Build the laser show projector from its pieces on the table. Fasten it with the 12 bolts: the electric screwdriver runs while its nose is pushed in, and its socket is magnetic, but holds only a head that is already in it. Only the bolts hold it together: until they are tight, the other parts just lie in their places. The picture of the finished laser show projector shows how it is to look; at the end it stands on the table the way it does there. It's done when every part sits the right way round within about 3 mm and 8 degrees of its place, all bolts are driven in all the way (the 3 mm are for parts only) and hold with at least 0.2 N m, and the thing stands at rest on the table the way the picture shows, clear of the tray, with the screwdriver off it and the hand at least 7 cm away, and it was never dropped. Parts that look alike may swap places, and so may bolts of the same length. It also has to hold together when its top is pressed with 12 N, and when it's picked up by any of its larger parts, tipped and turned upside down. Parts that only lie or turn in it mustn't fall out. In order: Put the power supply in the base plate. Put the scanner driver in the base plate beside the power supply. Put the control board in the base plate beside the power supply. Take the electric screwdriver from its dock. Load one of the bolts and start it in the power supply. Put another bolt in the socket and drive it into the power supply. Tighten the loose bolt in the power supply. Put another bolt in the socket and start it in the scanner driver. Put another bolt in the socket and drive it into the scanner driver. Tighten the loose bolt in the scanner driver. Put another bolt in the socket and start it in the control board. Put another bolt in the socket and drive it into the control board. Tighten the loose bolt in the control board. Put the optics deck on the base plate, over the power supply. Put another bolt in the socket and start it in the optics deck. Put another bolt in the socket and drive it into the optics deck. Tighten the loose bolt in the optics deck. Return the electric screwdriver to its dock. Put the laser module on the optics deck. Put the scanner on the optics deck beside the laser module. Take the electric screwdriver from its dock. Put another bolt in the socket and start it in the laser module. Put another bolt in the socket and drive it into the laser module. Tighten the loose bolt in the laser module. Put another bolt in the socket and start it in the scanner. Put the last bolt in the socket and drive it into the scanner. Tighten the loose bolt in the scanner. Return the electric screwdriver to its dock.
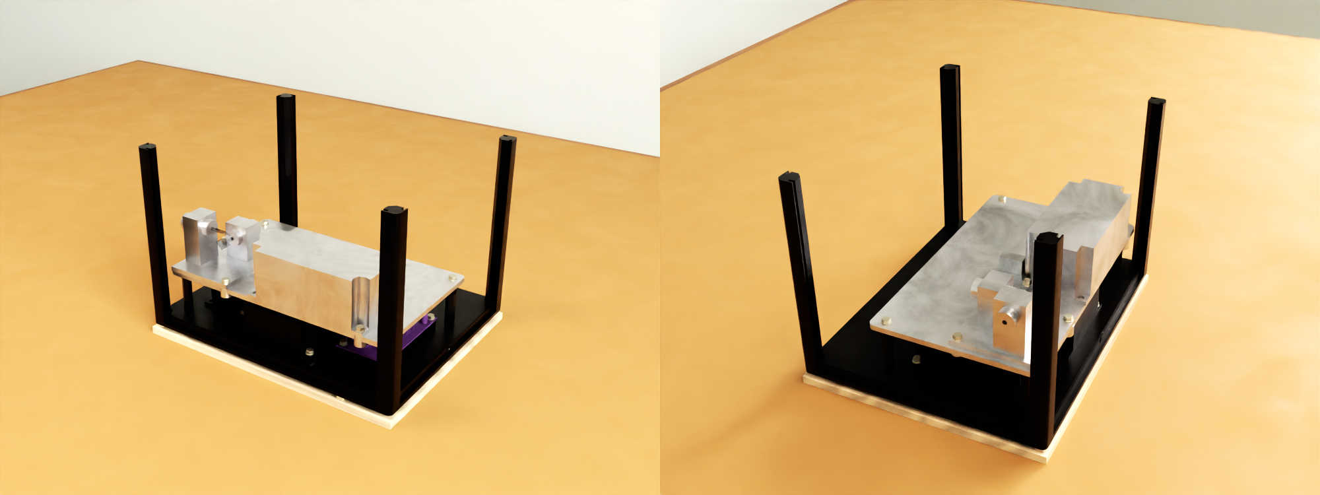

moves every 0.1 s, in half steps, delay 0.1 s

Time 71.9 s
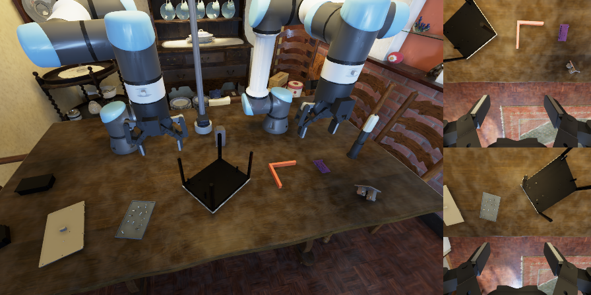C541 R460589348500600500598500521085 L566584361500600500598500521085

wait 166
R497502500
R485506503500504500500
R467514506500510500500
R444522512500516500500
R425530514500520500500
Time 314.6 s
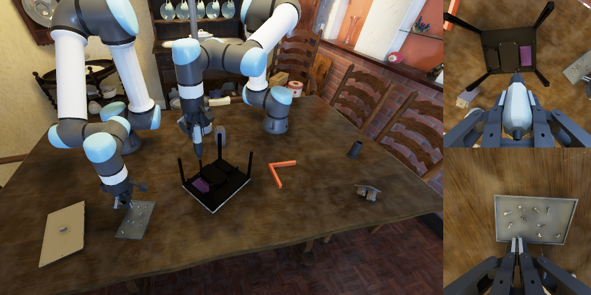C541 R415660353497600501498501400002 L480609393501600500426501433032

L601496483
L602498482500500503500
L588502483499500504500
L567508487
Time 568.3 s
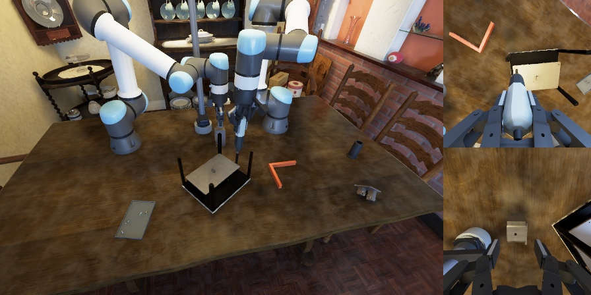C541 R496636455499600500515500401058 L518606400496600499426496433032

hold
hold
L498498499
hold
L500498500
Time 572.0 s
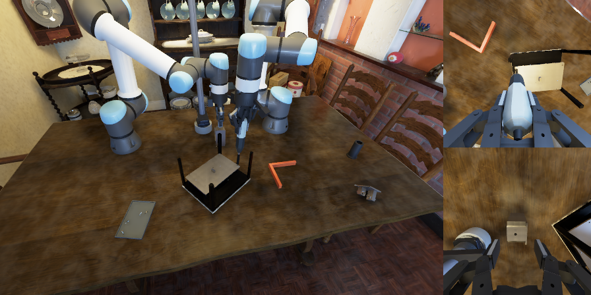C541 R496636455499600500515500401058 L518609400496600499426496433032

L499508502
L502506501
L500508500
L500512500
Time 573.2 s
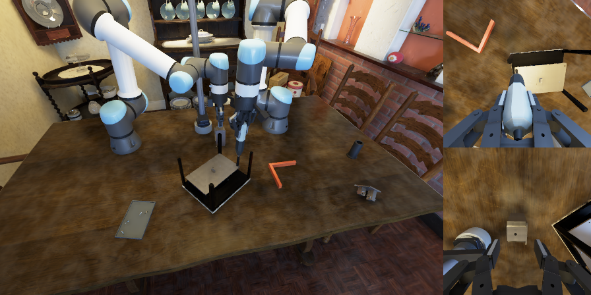C541 R496636455499600500515500401058 L518612400496600499426496433032

hold
L499508502
hold
hold
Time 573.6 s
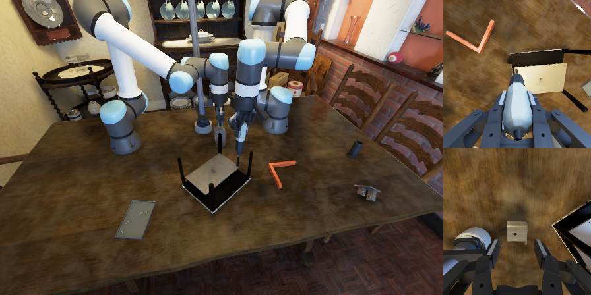C541 R496636455499600500515500401058 L518612400496600499426496433032

hold
hold
hold
hold
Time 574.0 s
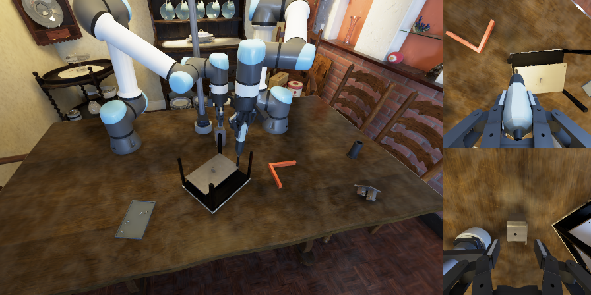C541 R496636455499600500515500401058 L518612400496600499426496433032

hold
hold
hold
hold
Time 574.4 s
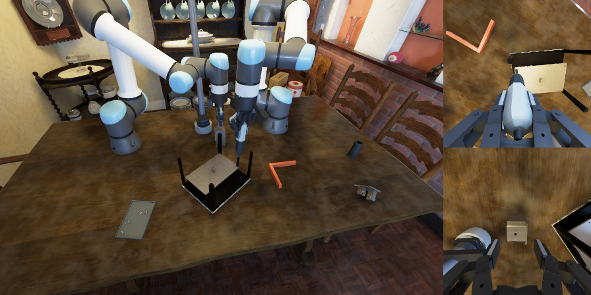C541 R496636455499600500515500401058 L518612400496600499426496433032

hold
hold
hold
hold
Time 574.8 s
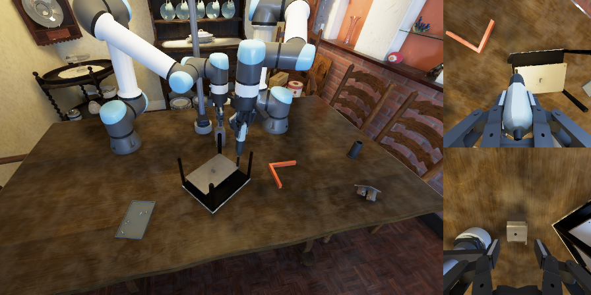C541 R496636455499600500515500401058 L518612400496600499426496433032

hold
hold
hold
hold
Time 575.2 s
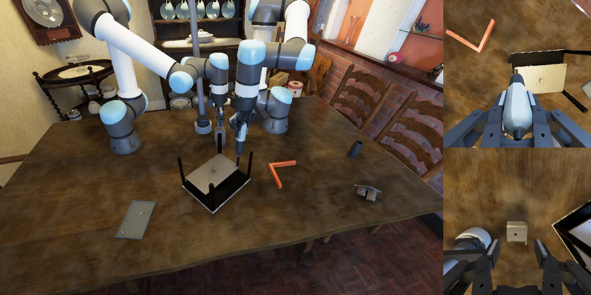C541 R496636455499600500515500401058 L518612400496600499426496433032

hold
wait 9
L500504500
L500502500
L500500500
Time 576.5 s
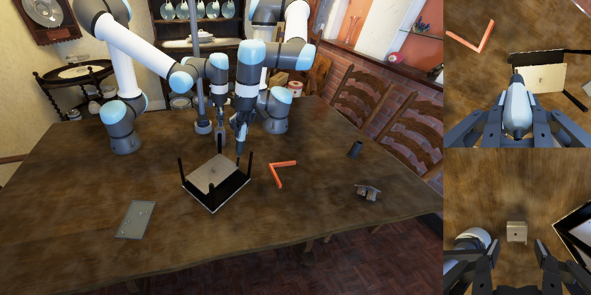C541 R496636455499600500515500401058 L518612400496600499426496433032

L499498502
L499498502
hold
hold
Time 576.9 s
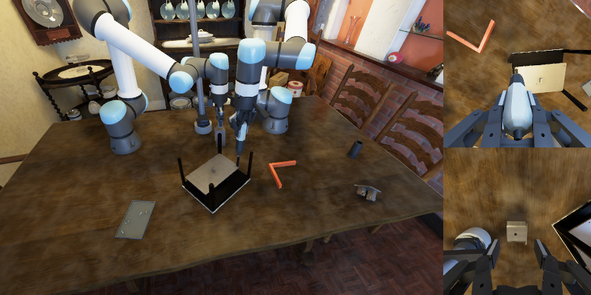C541 R496636455499600500515500401058 L518611400496600499426496433032

hold
hold
hold
hold
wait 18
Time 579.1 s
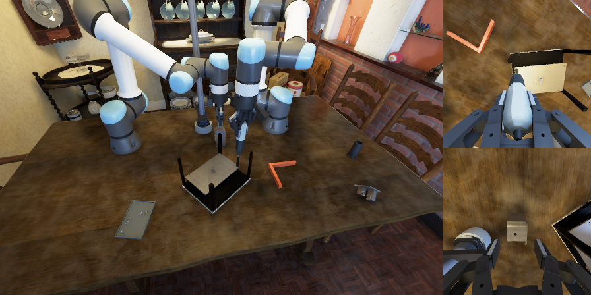C541 R496636455499600500515500401058 L518611400496600499426496433032

hold
hold
hold
hold
